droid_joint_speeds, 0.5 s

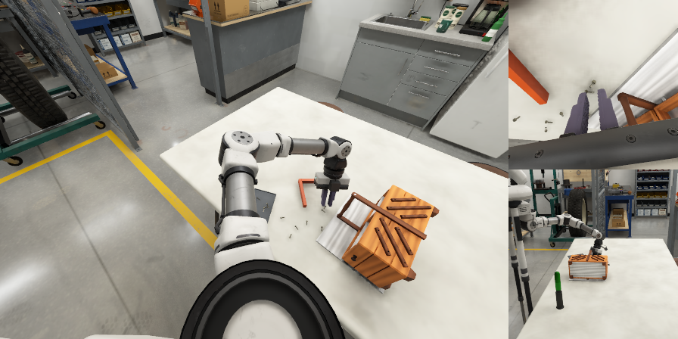R joints -18 87 106 86 70 81 -67, 663 -234 36, -39 -3 -92, 6 -100 0, 15. Torso joints 654. Base. Head 5 49. Camera 248 7 682, 65 6 -76, 9 -100 0

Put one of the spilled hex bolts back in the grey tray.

[0.19, -0.03, 0.02, -0.22, 0.00, 0.24, 0.54, 0.86, 0.000, 0.000, 0.000, 0.000, 0.00, 0.00]
